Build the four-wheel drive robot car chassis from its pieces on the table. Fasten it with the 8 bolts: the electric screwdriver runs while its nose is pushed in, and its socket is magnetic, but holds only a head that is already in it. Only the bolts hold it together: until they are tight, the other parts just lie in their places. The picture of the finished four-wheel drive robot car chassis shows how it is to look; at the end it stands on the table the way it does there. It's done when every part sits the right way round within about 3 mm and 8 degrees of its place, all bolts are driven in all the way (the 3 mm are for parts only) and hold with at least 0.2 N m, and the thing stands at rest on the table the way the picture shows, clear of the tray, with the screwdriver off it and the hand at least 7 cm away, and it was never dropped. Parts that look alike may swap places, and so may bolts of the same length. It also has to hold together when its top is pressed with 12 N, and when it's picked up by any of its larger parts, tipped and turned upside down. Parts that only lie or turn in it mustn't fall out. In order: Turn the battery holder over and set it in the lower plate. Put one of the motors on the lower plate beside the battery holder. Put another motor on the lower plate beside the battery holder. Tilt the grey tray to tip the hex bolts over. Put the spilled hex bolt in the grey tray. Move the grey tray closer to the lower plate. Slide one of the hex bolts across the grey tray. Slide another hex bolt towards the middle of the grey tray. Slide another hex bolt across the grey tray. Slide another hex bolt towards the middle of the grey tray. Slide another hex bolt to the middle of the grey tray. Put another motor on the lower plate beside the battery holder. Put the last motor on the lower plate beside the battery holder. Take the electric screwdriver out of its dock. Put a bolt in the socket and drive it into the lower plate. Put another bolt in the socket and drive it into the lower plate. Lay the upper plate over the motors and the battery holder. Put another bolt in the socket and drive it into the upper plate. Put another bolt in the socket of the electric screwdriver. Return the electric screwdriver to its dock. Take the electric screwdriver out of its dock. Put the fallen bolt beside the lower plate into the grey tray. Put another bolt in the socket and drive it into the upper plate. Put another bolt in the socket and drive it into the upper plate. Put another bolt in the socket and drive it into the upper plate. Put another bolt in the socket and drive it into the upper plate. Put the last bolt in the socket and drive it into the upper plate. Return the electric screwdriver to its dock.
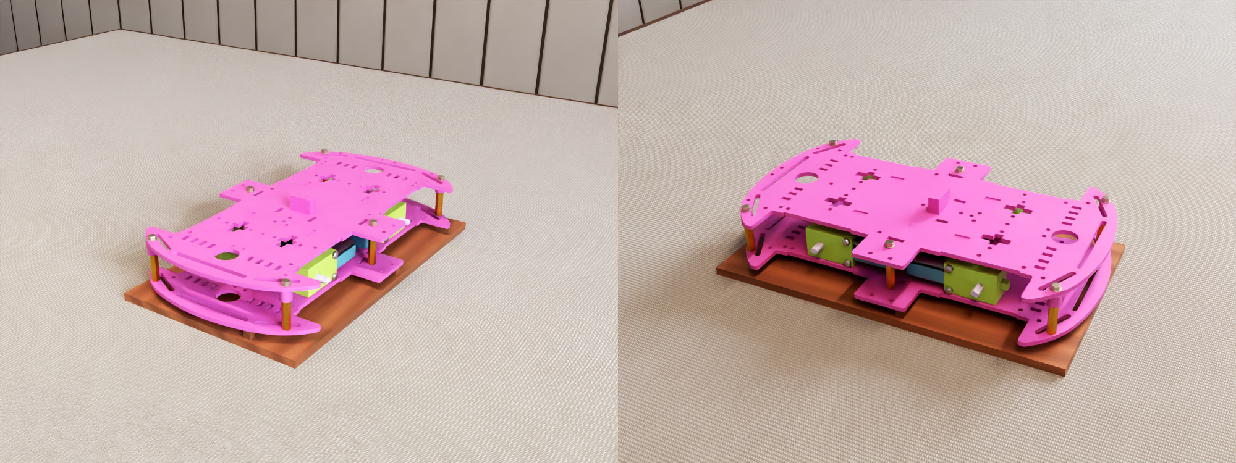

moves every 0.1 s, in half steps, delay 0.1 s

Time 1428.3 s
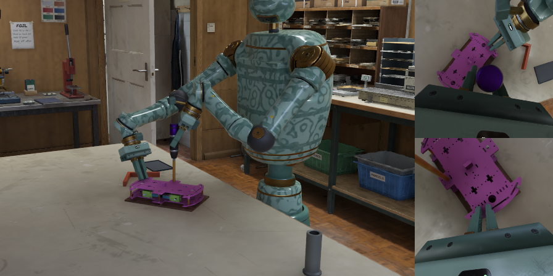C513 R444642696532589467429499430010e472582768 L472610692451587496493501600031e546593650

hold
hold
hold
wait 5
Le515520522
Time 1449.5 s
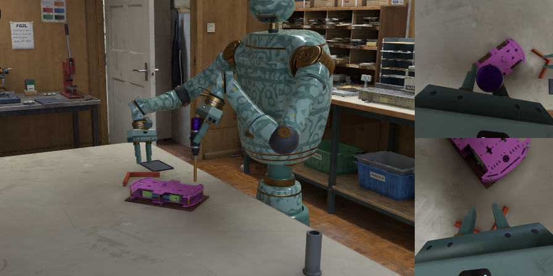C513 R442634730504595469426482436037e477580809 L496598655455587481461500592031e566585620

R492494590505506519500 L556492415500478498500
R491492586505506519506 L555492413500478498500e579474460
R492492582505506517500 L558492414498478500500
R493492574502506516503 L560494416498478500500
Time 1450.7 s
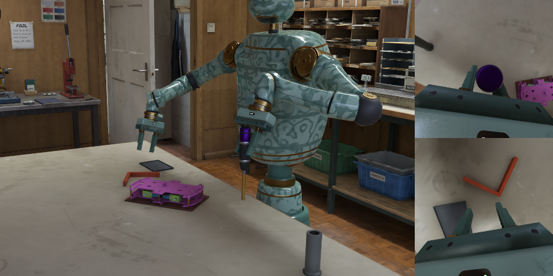C513 R439632757482595475426470439053e485568833 L533595598470587461421501562031e619553603

L543490439500484500500e528316498
L533490450500488500500
L535488448500488500500
L545490436500484500500
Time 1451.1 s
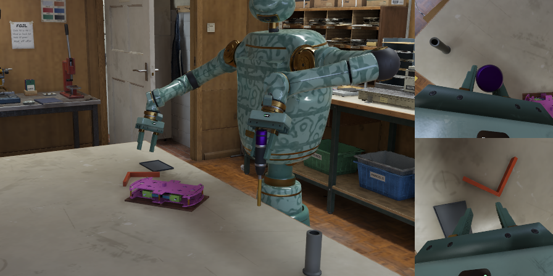C513 R439632757482595475426470439053e486568832 L540593587474587459416501554031e623520604

L555490423500478500500
L560490416500478500500
L558490414498478498500
L556490417498478498500
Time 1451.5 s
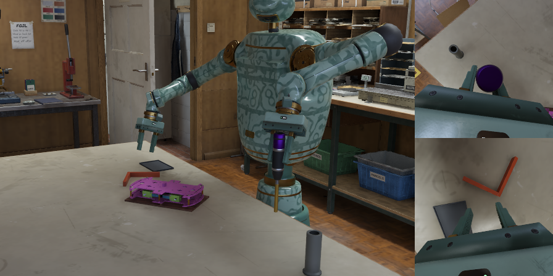C513 R439632757482595475426470439053e486568832 L553591567482587455408501539031e625510608

L557490421500478500500
L557488422500480500500
L552488427498482500500
L540492443498484500500
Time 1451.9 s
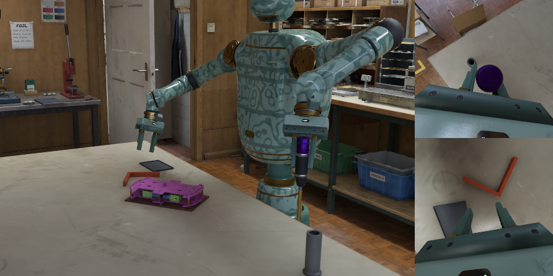C513 R439632757482595475426470439053e486568832 L564590551488587453403501526031e626509609

L527496464500490498500
L514496484500494498500
L503496495
hold
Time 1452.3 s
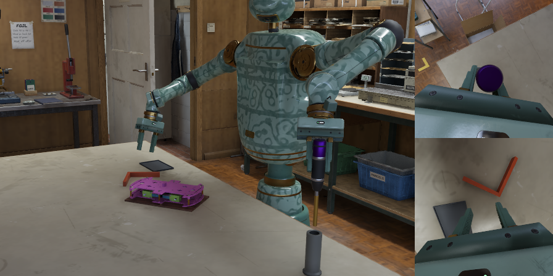C513 R439632757482595475426470439053e486568832 L569589544492587452402501519031e626510608

hold
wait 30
L500500502
L503510504
L503520506498502502500
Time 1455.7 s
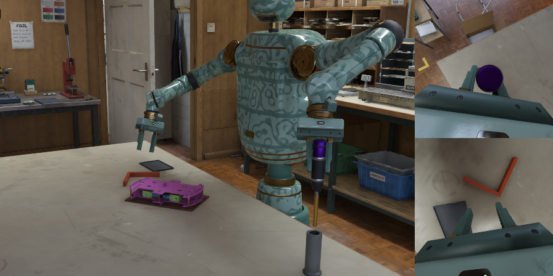C513 R439632757482595475426470439053e486568832 L569591544492587452402501519031e626511608

L503522504
L502520502500500500500
L502518502
L500514502
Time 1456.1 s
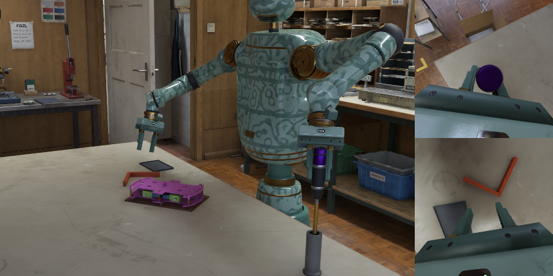C513 R439632757482595475426470439053e486568832 L569596545491587452402501520031e626513607

L500506502
hold
hold
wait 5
L500506500
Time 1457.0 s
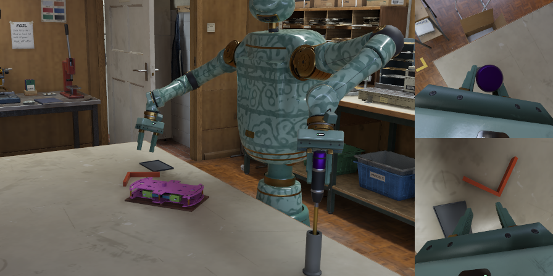C513 R439632757482595475426470439053e486568832 L569597545491587452402501519031e626514607

L500524500
L500540500
L500552500
L500556502
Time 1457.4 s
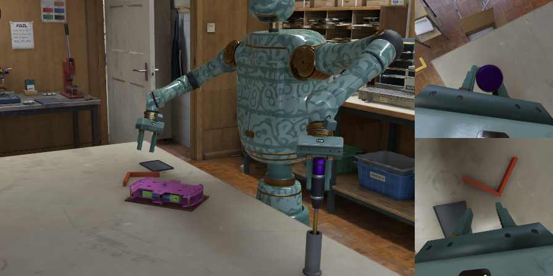C513 R439632757482595475426470439053e486568832 L569604544491587452402501519031e625520605

L502550502
L500538502
L500526502
L502520502
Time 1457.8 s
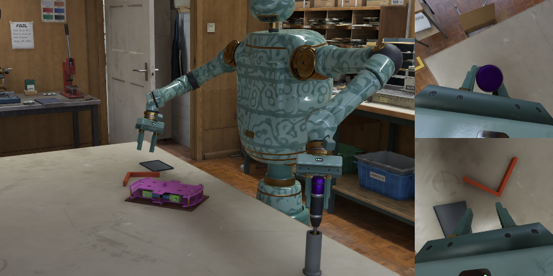C513 R439632757482595475426470439053e486568832 L569615545491587452402501519031e625528604

L502516502
L500512502
hold
hold
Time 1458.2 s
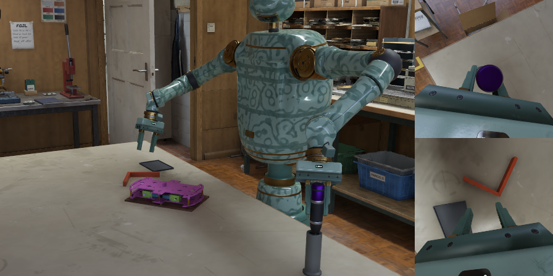C513 R439632757482595475426470439053e486568832 L569617545491587451402501519031e625530603

hold
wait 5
L496504503
L492504501
L494504499
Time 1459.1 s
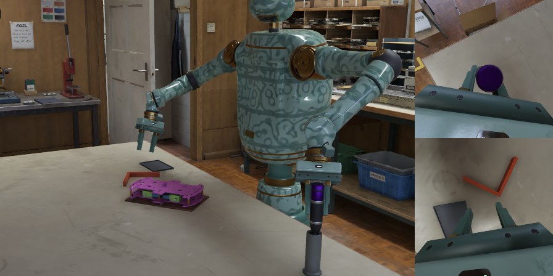C513 R439632757482595475426470439053e486568832 L569618545491587452402501519031e625531603

L499502494
L506496497
L508496501
L509498505
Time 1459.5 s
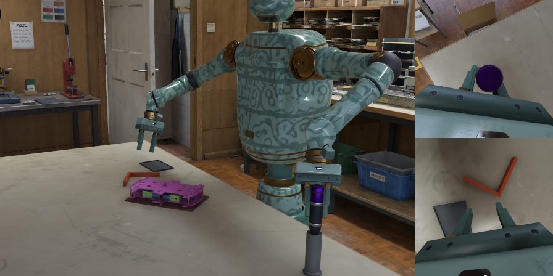C513 R439632757482595475426470440053e486568832 L569618544490587452402500520031e625531603

L507498507
L505498509
L504498512
L500498512
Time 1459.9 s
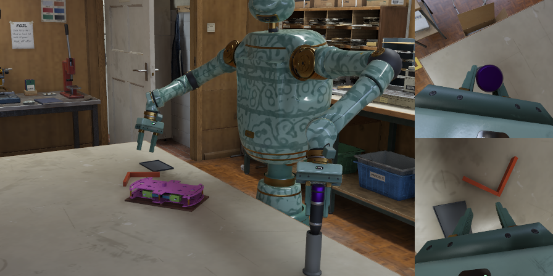C513 R439632757482595475426470439053e486568832 L569618545490586450402500520031e625529604

L496498511
L495500507
L493500505
L496500503
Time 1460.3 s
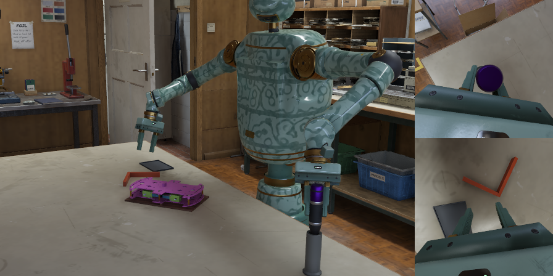C513 R439632757482595475426470439053e486568832 L568618545492587451402501519031e625531603

L502500502
L504500501
hold
hold
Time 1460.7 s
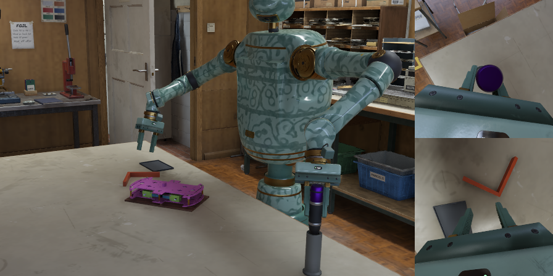C513 R439632757482595475426470439053e486568832 L569618545491587451402500519031e625531603

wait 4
L500498502
L496498503
L492498501
L495498497
L501498494
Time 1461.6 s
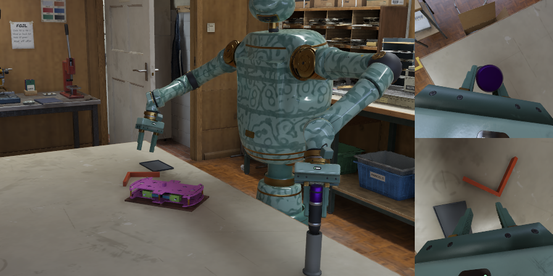C513 R439632757482595475426470439053e486568832 L568619544492587452402501519031e625532603

L507496495
L512496498
L513496504
L511498508
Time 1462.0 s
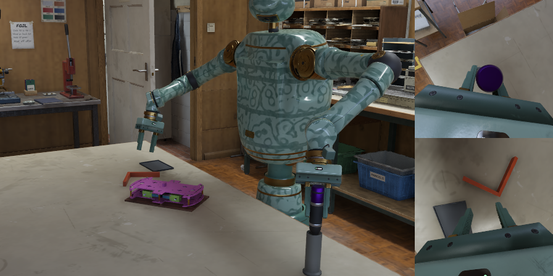C513 R439632757482595475426470440053e486568832 L569618544490587452402499520031e625530603

L508498511
L504498516
L498498514
L494498511
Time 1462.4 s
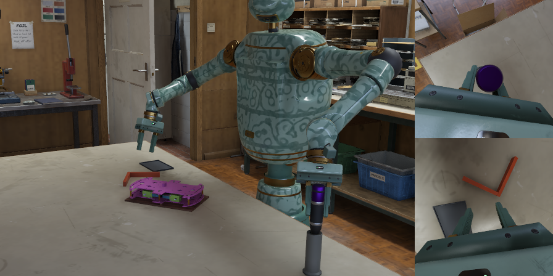C513 R439632757482595475426470439053e486568832 L569618545490586451402500520031e625529604

L491500505
L490500503
L498500502
L504498501
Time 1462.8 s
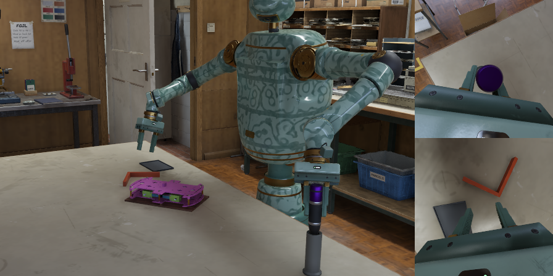C513 R439632757482595475426470439053e486568832 L568618545492587451402502519031e625531603

hold
hold
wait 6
L502500502
L503506504
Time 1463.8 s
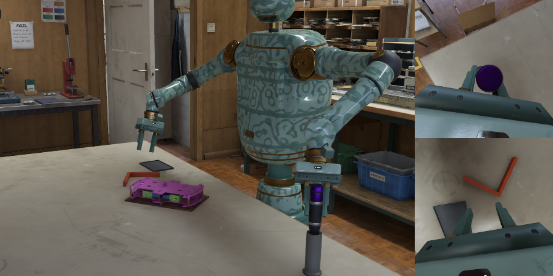C513 R439632757482595475426470439053e486568832 L569618545491587451402501519031e625531603

L503510504
hold
hold
hold
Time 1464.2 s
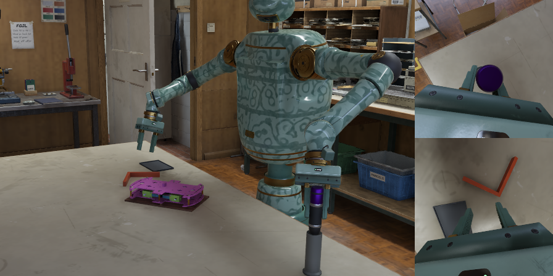C513 R439632757482595475426470439053e486568832 L569619544491586451402500519031e625531603

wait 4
L503502506502500500521
hold
hold
hold
L501498506
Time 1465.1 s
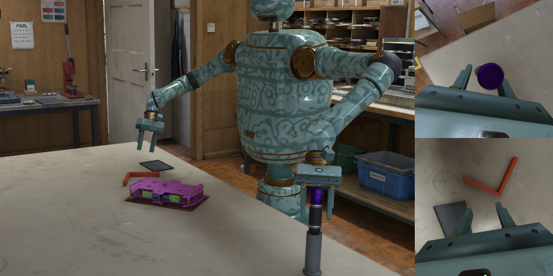C513 R439632757482595475426470439053e486568832 L569620545491587451402500519052e625531603

L505492521
L510486541
L512480553
L510480555
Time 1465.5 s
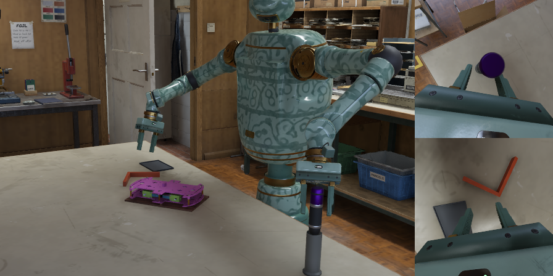C513 R439632757482595475426470439053e486568832 L570618551491587451402500519052e625523605

L509484545502500500500
L507488529
L504494514
hold
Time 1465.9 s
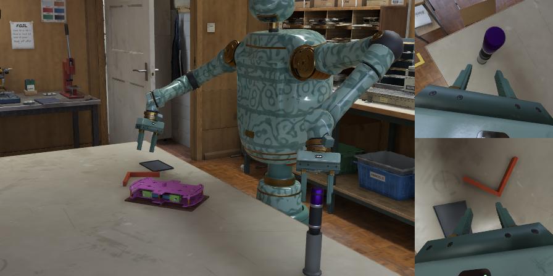C513 R439632757482595475426470439053e486568832 L572614560491587452402500520052e626516606

hold
hold
hold
hold
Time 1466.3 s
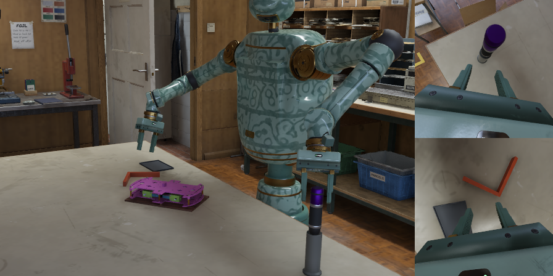C513 R439632757482595475426470439053e486568832 L572615560491587452402500520052e626516606

hold
hold
hold
hold
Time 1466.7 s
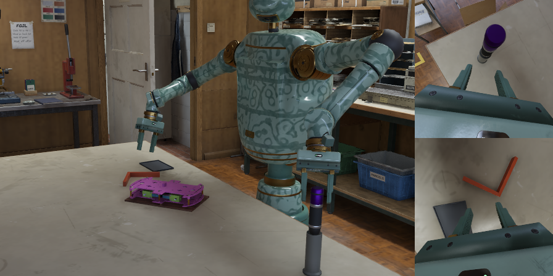C513 R439632757482595475426470439053e486568832 L572615560491587452402500520052e626516606

done
